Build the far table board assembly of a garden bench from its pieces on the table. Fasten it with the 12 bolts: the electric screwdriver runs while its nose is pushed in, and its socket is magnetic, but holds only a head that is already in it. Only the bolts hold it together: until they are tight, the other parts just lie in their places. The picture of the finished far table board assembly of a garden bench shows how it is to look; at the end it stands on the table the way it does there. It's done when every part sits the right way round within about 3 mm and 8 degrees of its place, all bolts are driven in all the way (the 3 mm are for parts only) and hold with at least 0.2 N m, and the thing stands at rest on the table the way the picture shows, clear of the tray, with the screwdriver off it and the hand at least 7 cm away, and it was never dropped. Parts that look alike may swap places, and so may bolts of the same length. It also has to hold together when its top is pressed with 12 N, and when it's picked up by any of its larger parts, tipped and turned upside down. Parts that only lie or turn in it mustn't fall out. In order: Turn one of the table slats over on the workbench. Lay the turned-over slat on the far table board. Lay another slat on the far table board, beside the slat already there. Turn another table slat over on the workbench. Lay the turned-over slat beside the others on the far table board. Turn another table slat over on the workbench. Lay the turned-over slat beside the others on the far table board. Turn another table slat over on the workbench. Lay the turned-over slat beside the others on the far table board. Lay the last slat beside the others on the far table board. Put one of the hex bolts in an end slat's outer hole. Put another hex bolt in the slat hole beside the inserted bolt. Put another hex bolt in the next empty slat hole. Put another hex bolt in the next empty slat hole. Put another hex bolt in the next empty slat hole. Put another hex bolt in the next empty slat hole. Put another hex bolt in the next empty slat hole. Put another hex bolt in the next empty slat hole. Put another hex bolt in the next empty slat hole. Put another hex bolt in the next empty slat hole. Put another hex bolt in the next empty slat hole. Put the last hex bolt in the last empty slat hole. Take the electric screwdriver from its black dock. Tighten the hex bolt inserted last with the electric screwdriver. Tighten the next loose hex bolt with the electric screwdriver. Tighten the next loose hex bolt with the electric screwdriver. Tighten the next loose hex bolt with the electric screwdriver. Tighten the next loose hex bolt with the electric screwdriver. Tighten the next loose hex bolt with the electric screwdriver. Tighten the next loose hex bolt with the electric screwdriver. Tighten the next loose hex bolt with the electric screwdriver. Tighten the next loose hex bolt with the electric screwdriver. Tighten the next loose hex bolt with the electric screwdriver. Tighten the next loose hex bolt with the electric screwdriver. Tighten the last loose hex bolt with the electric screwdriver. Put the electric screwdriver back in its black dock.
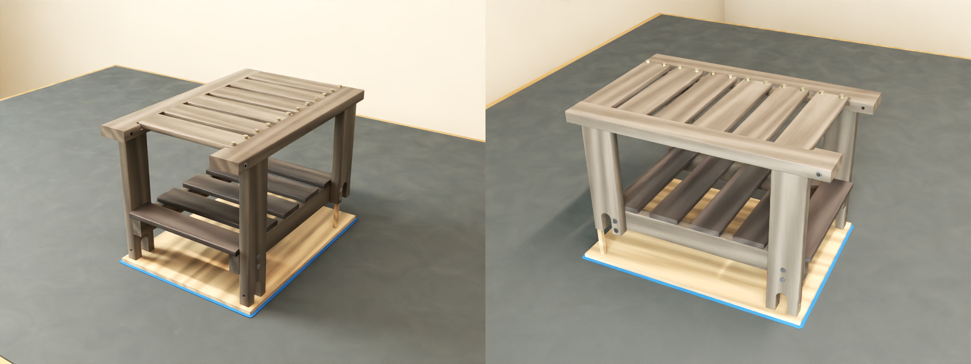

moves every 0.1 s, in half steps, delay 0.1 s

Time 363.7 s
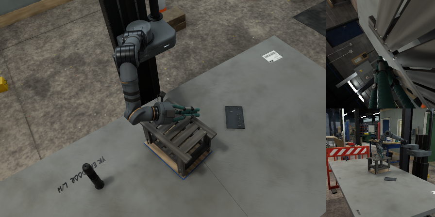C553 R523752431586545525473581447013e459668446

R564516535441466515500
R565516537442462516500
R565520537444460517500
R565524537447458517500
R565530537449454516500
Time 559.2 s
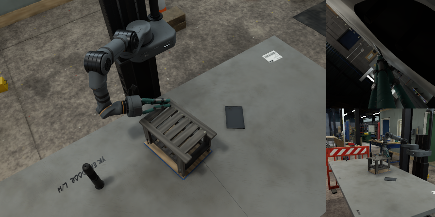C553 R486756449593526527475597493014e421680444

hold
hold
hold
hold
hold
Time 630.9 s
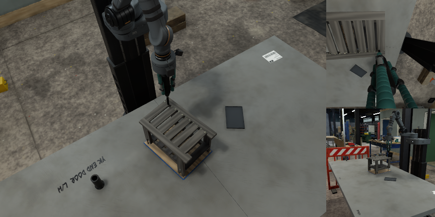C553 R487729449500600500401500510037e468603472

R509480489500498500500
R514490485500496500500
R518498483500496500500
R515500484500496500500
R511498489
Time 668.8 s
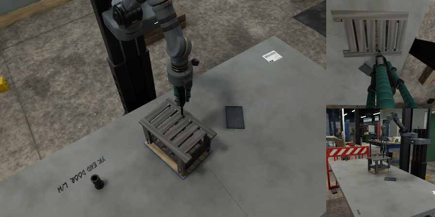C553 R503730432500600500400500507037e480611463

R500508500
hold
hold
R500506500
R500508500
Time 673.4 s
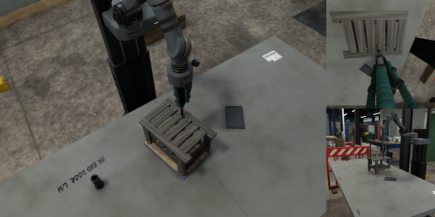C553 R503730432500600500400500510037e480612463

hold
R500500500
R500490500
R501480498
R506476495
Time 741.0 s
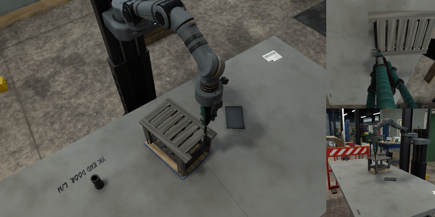C553 R528730406500600500400500510037e498635452

R498480499
R490470497500502500500
R475464496500504500500
R446470494500508500500
R423476489500510500500
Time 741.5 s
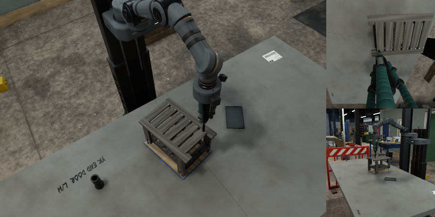C553 R523724405500600499401500512037e494629452

R408482485501512498500
R403486485501514498500
R401488487502514501500
R401490487502514501500
R405492485502514501500
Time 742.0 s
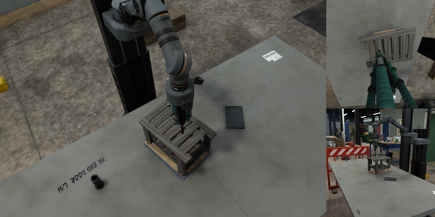C553 R497721401501600500403501525037e477621450

R410494486500512500500
R426494488500510500500
R448494492502508501500
R474496498500504503500
R493498499
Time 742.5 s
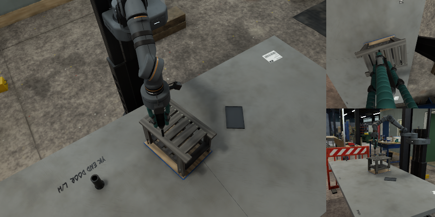C553 R480720398501600500405500533037e467619449

hold
hold
hold
B500496500
B500485500
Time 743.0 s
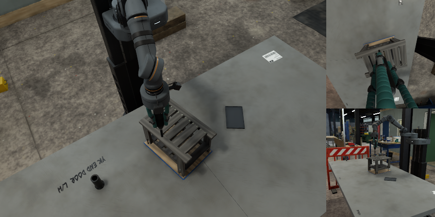C553 R480720398500600500405500533037e467619449

B500470500
B500456500
B500446500
B500443500
B500445500
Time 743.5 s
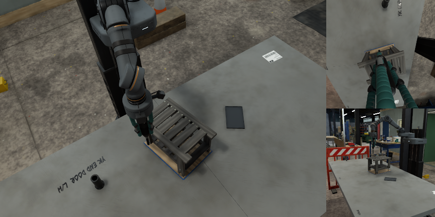C553 R459720385500600500405500533037e447619436

B500452500
B500463500
R503496502 B500479500
hold
hold
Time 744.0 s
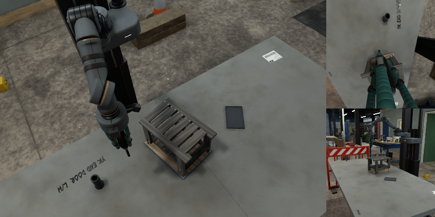C553 R445720376501600500405501533037e432619427

hold
hold
hold
hold
hold
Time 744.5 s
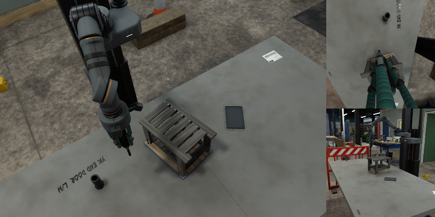C553 R446720377500600500405500533037e433619428

hold
hold
hold
hold
R488504499500502500500
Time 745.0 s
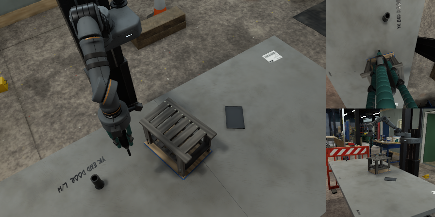C553 R446720377500600500405500533037e433619428

R471516495500504500500
R445532493500506500500
R423546489500510500500
R410552486500512497500
R405554485500512497500
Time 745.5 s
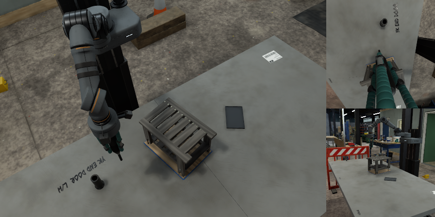C553 R431730374500600500408500539037e424623422

R407556486500512500500
R410556486499512502500
R413558486500512500500
R413560486500512500500
R421564487498510499500
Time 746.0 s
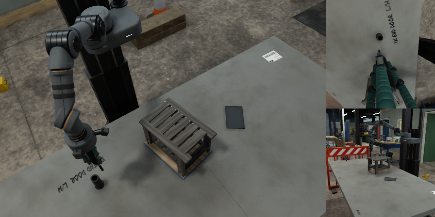C553 R406747370501600501413500549037e408635415

R437568490497508500500
R462566493
R487560497499502502500
R500554500
R502550501
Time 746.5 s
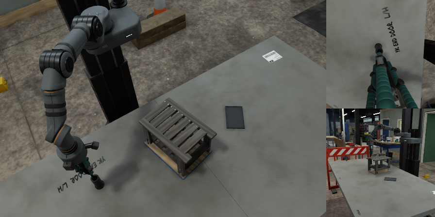C553 R397765369501600501415500553037e401650410

R500542500
R500534500
R502524501
R502514501
R502506501
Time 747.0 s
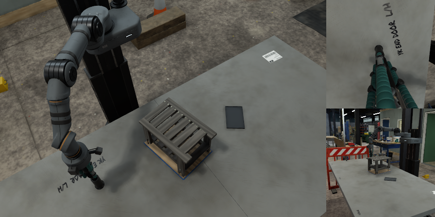C553 R397774369501600500415500553037e401657409

hold
hold
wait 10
R500500500
R500506500
R500508500
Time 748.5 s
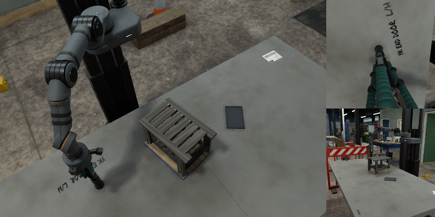C553 R397775369501600500415500553037e401658409

R502508501
R502506501
R500506500
R499506502
R499508502
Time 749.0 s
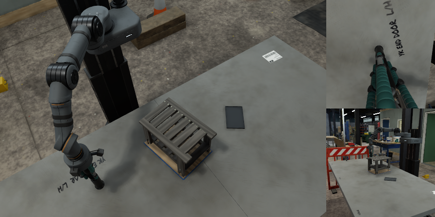C553 R397778369501600500415500553037e401661409

R499508502
R500506500
R500506500
R497510500
R500498500
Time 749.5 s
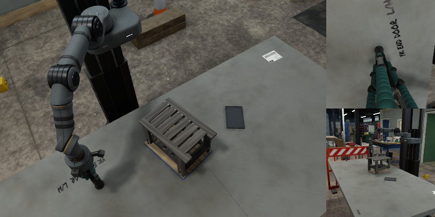C553 R397780369501600500415500553037e401663409

hold
hold
hold
R497498500
hold
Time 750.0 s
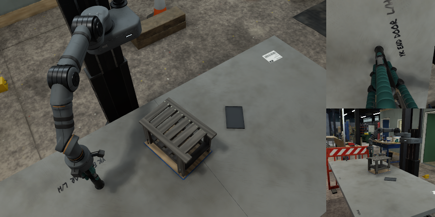C553 R397780369501600500415501553037e401663409

hold
R497500500
R499502502
R499506502
R499512502
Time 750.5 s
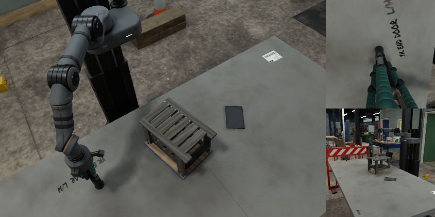C553 R397780369501600500415501553037e401663409

R500498500500500500500
hold
hold
hold
hold
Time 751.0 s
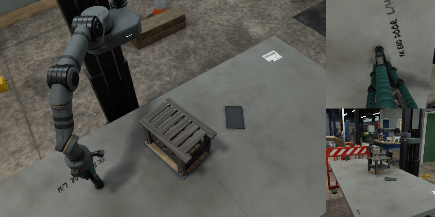C553 R397780369501600500415501553037e401662409

hold
R498500499502500501521
hold
R499500502
hold
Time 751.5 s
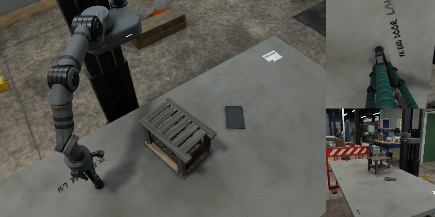C553 R397780369501600500415500553051e401663409

hold
hold
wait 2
R500500500500500500506
R500492500
R500480500
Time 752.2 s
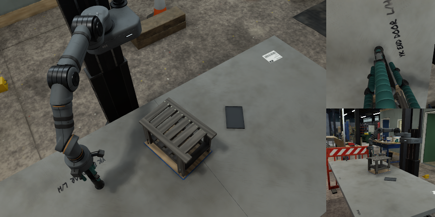C553 R397779369501600500415500553064e401662409

R500460500
R500440500
R500422500
R500412500
R499412502
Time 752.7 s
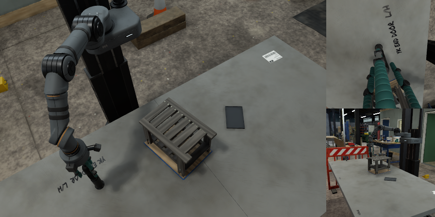C553 R397762369501600500415501553064e402647411

R499418502
R500436500
R500456500
R500478500
hold
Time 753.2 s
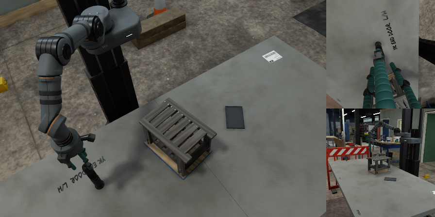C553 R397747369501600500415501553064e402636415

hold
hold
hold
hold
hold
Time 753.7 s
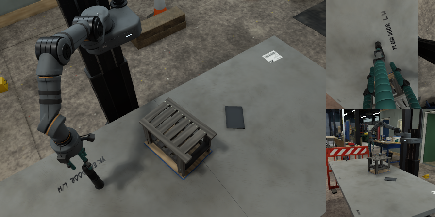C553 R397747369501600500415500553064e402636414

hold
hold
hold
hold
hold
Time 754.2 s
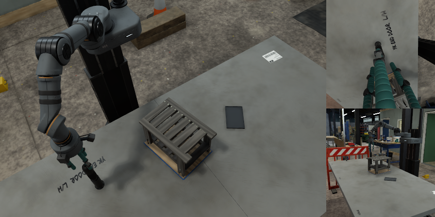C553 R397747369501600500415500553064e402636414

done
